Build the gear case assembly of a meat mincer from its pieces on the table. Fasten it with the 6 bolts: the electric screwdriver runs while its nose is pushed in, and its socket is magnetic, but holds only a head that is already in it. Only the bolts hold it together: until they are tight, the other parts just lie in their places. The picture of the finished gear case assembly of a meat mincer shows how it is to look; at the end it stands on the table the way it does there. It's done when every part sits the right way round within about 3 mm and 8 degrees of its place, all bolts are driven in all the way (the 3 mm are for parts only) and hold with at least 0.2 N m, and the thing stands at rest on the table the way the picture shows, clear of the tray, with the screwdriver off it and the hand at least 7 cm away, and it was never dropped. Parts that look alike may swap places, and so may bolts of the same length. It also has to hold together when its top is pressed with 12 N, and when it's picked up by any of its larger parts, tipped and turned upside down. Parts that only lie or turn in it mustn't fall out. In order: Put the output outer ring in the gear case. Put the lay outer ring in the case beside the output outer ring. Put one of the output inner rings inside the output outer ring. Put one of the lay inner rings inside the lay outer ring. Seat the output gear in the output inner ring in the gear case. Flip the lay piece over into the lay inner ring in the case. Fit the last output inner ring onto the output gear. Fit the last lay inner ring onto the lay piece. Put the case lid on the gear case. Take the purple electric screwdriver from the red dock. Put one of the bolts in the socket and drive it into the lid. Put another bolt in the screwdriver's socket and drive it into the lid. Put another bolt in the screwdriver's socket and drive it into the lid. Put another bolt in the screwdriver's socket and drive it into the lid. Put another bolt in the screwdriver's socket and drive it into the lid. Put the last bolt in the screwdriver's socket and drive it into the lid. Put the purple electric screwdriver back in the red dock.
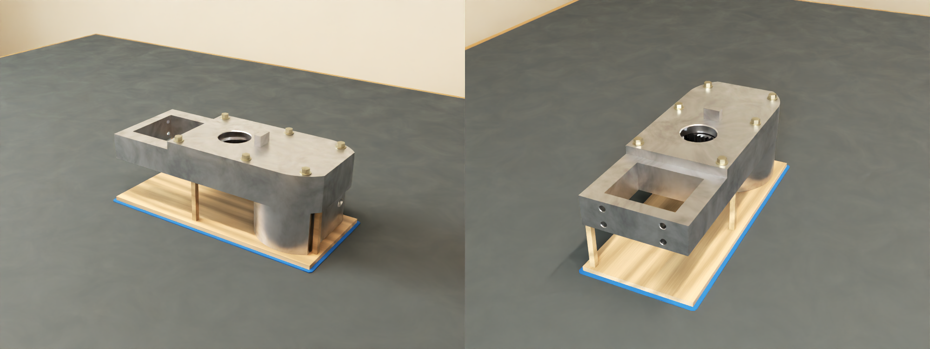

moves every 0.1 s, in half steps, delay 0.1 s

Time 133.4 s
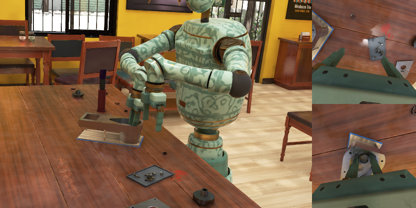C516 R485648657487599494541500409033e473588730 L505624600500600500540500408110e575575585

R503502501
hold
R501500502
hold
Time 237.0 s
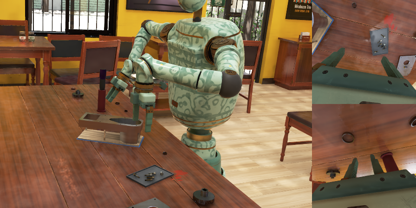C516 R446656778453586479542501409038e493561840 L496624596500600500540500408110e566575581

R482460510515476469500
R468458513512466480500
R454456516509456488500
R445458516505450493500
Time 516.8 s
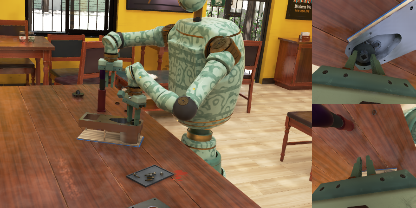C516 R451623724500600500600500498013e454577796 L485643658501600501438500579040e534608608

R420484512506500499540 L499466498
R411486521507500501540 L500468500
R412490534505500502527 L500476500
R413494545505500502500 L501484502
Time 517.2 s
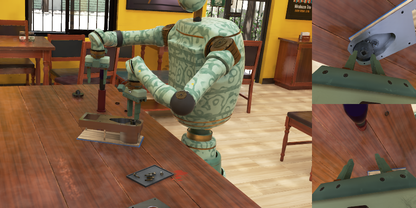C516 R434620727501600505600499498077e452575794 L485637658501600501438500579040e531602605

R415498557507500501500 L501492502
R417502565508500502500
R424508571506500503500
R427512576505500502500e508514511
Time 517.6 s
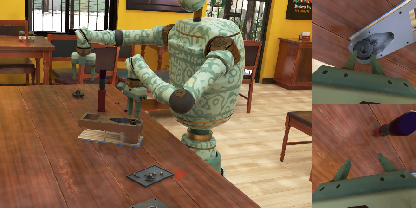C516 R416620739501600510600499498080e453574795 L485635658501600501438500579040e530600605

R433516582507500501500
R438520586508500502500
R442526591508500502500
R449530594508500502500 L502498499
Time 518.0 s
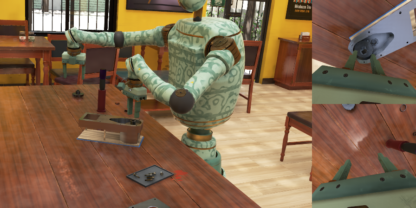C516 R402624755501599514600499498080e454576797 L485635658501600501438500579040e531600605

R457536596508500502500
R465540594508500502500
R475546593507500501500
R483550591507500501500
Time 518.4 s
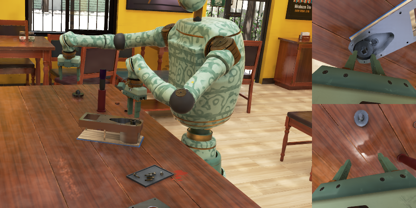C516 R393632775501598519600499498080e456579800 L485635658501600501438500579040e531600605

R495556587508500502500
R505560584508500502500
R511558576505500502500
R516552564505500502500
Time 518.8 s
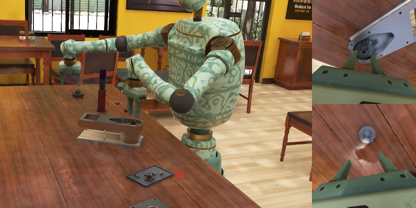C516 R393644793501597524600499498080e459583804 L485635658501600501438500579040e531600605

R515538544
R511524528503500501500
R505510513
hold
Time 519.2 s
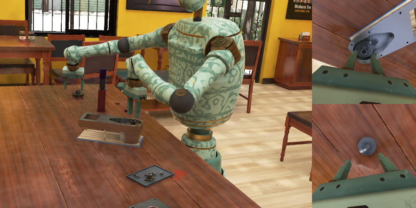C516 R395652801501597526600500498080e463585808 L485635658501600501438500579040e531600605

hold
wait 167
R503500501500498500461
R503500505496490497500
R505500509493478495500
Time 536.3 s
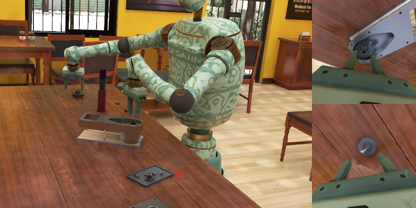C516 R395652801501597526600500499066e463585808 L485635658501600501438500579040e531600605

R508500514489462492500
R510500518484450491500
R512498518482444492500
R512498518480440493500
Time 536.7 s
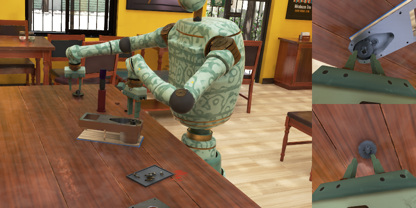C516 R396652804500598518597495524041e465585812 L485635658501600501438500579040e531600605

R510498519481440494500
R510504518482446496500
R508512514486458499500
R506520511491472500500
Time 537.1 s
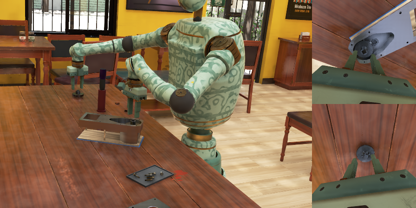C516 R399652808500600505578497562041e469584817 L485635658501600501438500579040e531600605

R503524505496486500500
R503522501
R502516499
R500508500
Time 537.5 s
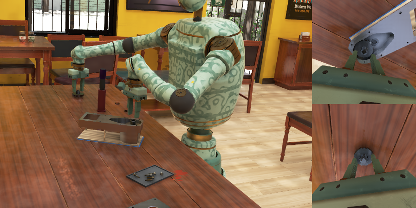C516 R399657809500600500569500572041e469586817 L485635658501600501438500579040e531600605

hold
R501498502501500502460
hold
R502498499500500500500
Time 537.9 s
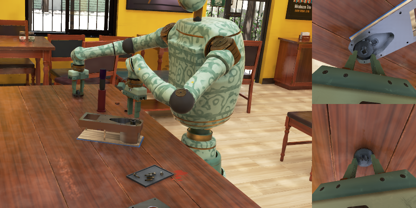C516 R399658809500600501570500572027e470586816 L485635658501600501438500579040e531600605

hold
hold
hold
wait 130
R500494500 L500498500503494501500
